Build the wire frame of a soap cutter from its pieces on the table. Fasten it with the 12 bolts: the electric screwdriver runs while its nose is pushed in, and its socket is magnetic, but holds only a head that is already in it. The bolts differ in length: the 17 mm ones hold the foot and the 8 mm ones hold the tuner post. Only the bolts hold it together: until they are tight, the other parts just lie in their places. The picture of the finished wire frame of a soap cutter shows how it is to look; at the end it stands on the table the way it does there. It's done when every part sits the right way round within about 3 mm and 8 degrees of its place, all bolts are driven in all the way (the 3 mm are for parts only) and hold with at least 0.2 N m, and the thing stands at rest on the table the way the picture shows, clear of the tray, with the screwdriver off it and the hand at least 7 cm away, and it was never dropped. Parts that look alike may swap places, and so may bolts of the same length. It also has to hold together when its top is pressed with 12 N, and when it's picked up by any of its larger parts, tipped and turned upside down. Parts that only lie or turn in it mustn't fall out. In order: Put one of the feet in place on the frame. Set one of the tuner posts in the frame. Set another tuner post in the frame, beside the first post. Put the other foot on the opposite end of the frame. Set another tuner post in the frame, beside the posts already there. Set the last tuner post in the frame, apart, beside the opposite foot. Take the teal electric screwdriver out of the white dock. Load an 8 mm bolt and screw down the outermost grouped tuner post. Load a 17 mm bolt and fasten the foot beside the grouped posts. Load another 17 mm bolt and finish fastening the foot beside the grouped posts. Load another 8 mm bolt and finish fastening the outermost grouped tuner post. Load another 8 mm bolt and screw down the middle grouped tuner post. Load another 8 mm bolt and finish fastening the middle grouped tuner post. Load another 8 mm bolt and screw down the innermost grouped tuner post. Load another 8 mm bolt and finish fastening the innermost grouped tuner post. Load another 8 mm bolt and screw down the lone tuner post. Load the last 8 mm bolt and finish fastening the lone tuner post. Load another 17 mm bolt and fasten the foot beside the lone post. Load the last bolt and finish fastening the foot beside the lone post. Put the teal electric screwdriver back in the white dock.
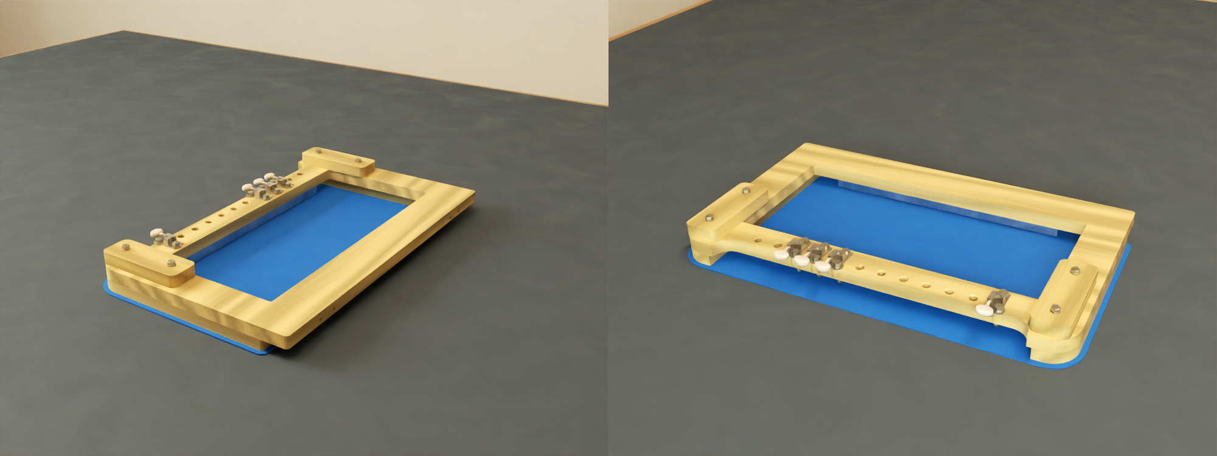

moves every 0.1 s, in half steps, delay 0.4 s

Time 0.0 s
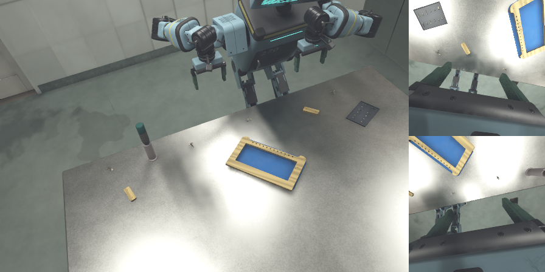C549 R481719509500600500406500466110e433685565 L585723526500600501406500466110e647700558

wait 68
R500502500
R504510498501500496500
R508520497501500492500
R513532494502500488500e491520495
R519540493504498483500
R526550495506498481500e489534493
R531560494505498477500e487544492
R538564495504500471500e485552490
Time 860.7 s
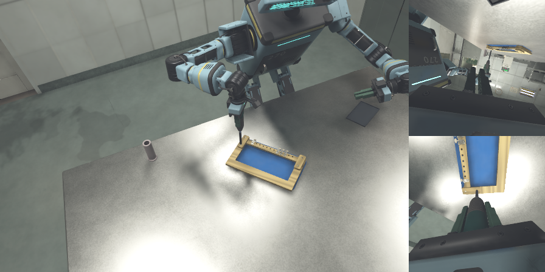C549 R508757486501600500464500407036e446712532 L640767522403525501499500400008e691771596

R526470432
R532472417498498500500
R535474409e568470449
R533476413
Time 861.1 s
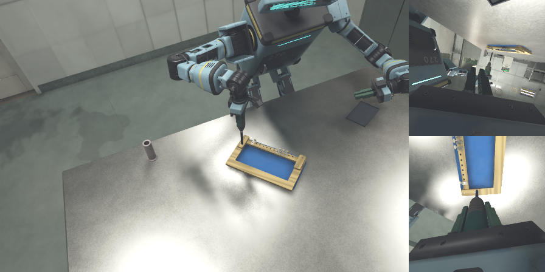C549 R510753481501600500464500407036e449709530 L640767522403525501499500400008e691771596

R527480424
R517488447
R510492468
R504496487
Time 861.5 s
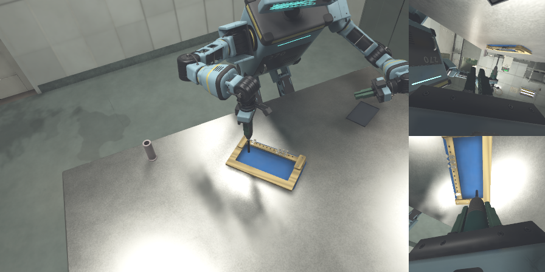C549 R517747464501600500465500406036e461704520 L640767522403525501499500400008e691771596

hold
hold
hold
hold
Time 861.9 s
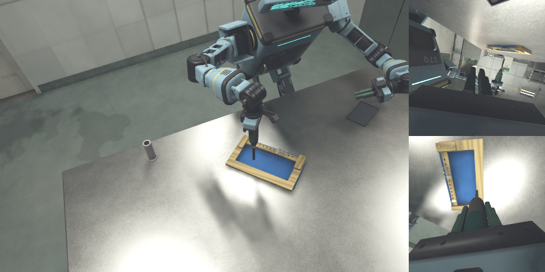C549 R520745454501600499465500406036e471702513 L640767522403525501499500400008e691771596

R500496500
hold
B499499500
R500498500 B499496500
B498494500
B497492500
B496489500
B495487500
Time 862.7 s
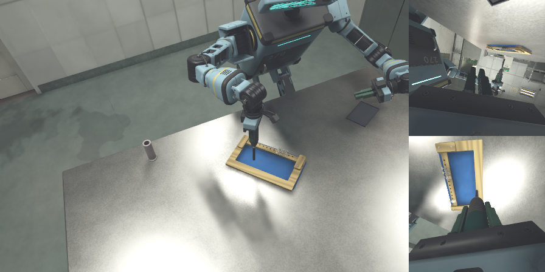C549 R520745454501600499465499406036e471701513 L639767522403525501499500400008e690771596

B494485500
B494483500
B493480500
B492478500
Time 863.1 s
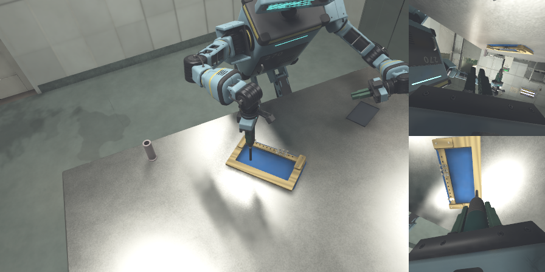C549 R516745453501600499465499406036e468702513 L635767522403525501499500400008e687771596

B491476500
B491475499
B490473499
B489471500
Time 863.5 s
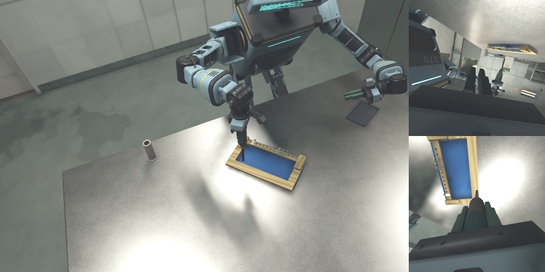C549 R508745453501600499465499406036e460702513 L627767522403525501499500400008e679771596

B489469500
B488468500
B488466500
B487465500
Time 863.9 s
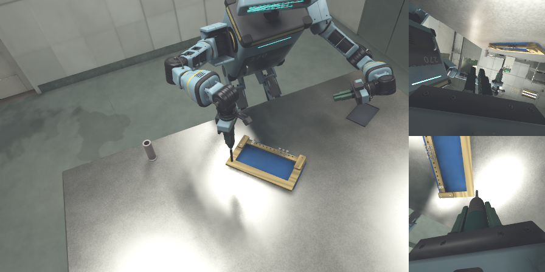C549 R496745453501600499465499406036e448702513 L615767522403525501499500400008e667771596

B487464499
B486463499
B486462500
B486461500
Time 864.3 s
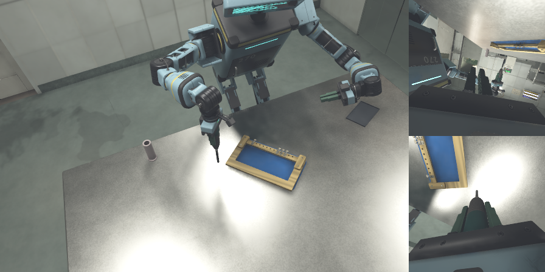C549 R478745453501600499465499406036e430702513 L598767522403525501499500400008e649771596

B485460500
B485460500
B485460500
B485459499
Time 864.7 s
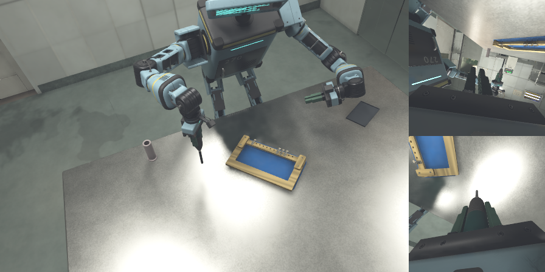C549 R463745454501600499465499406036e417702513 L582767522403525501499500400008e636771596

L500500500 B485459499
B485459500
B485460500
B485460500
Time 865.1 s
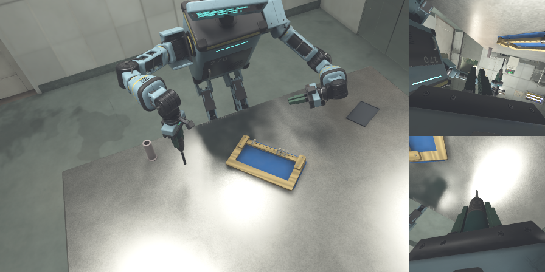C549 R444745454501600499465499407036e398702514 L564767522403525501498500400008e617771596

B485460500
B486460500
B486461499
B486463499
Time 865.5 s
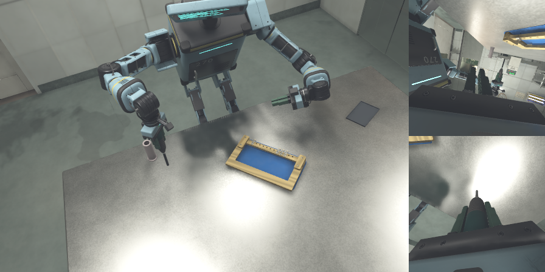C549 R423745454501600499464499407036e375702514 L543767522403525502498500400008e594771596

B486464500
B487464500
B488465500
B488467500
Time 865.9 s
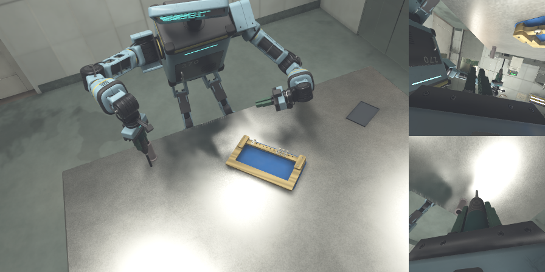C549 R407745454501600499464499407036e361702514 L527767522403525502498500400008e580771596

B488469500
B489470500
B490471500
B490473500
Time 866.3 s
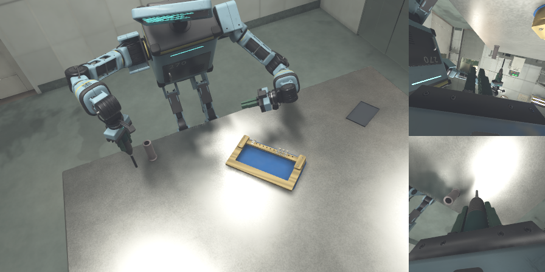C549 R389745454501600499464499407036e341702514 L509767522403525502498500400008e560771596

B491475499
B491477499
B492480500
B493482500
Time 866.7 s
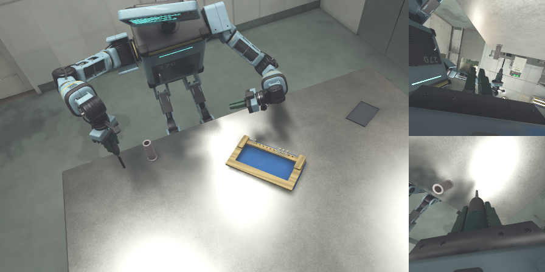C549 R377745454501600499464499407036e330702514 L497767522403525502498500400008e550771596

B494483500
B495485500
B496488500
B496491500
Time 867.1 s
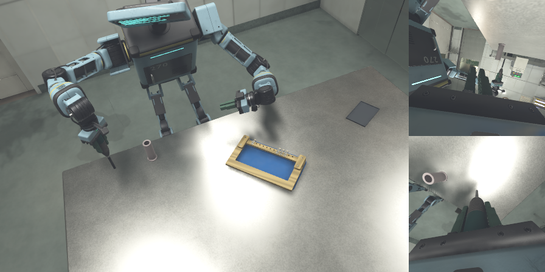C549 R366745455501600499464499407036e318702515 L486767522403525502498500400008e537771596

B497493500
B498495500
hold
hold
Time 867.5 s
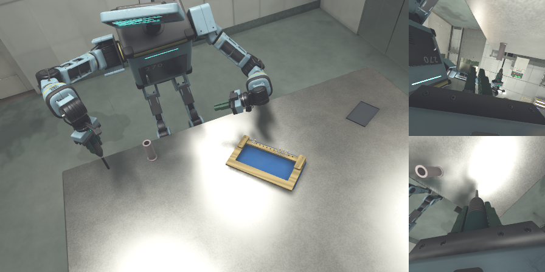C549 R360745454501600499464499407036e313702515 L480767522403525502498500400008e532771596

hold
hold
hold
hold
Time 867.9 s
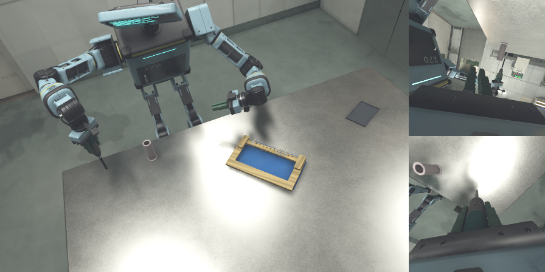C549 R359745455501600499464499407036e310702515 L478767522403525502498500400008e530771596

hold
hold
hold
hold
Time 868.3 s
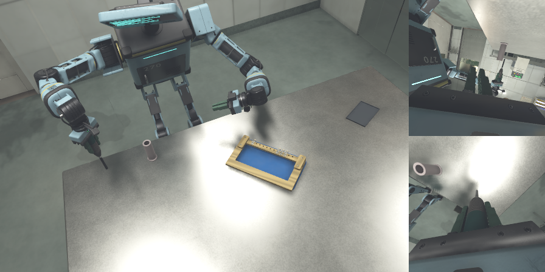C549 R359745455501600499464499407036e311702515 L479767522403525502498500400008e530771596

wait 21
R507494505500498500500
R518490512500496500500
R535480522500494500500
R550470532500490502500
R566464540500486502500
R575464547500486500500e529474494
R579468550500486500500
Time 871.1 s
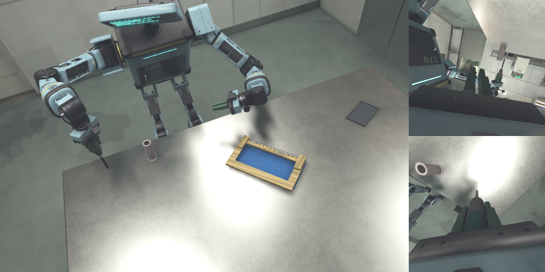C549 R361744456501600499466499406036e311701514 L479767522403525502498500400008e530771596

R579472552502488500500
R581480552502490500500
R582488554e541480491
R575496551500496498500
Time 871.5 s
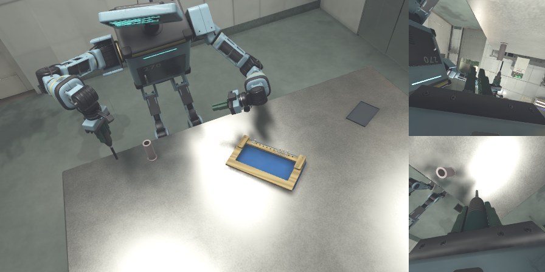C549 R374738464500600499474499403036e316697513 L479767522403525502498500400008e530771596

R564500546
R544502531502500498500
R524500515
R509498507e504492501
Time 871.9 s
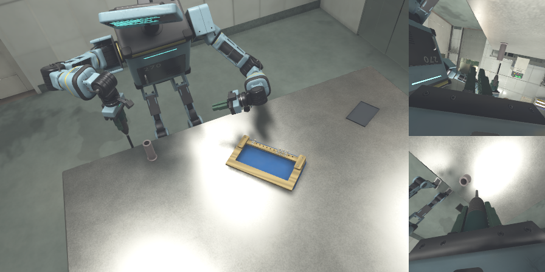C549 R391734475500600499481499402036e324693511 L479767522403525502498500400008e530771596

R505498505
hold
R502500502
hold
